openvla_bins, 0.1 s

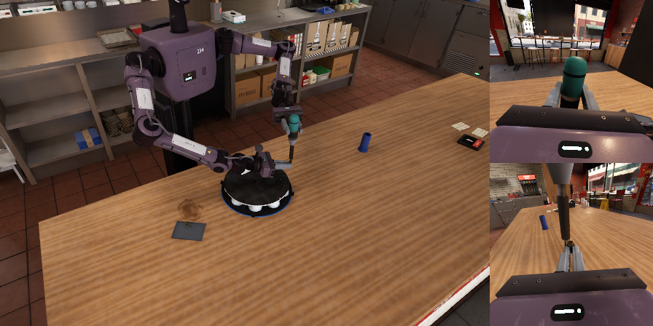R 177 8 1245, 97 3 23, 17 63 -76, 5. L 181 -121 1126, 16 71 -69, -99 11 -12, 37. Base. Camera 928, 0 -77 -64

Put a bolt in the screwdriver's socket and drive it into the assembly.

129 128 129 128 128 128 0 128 128 128 128 128 128 2 128 128 128
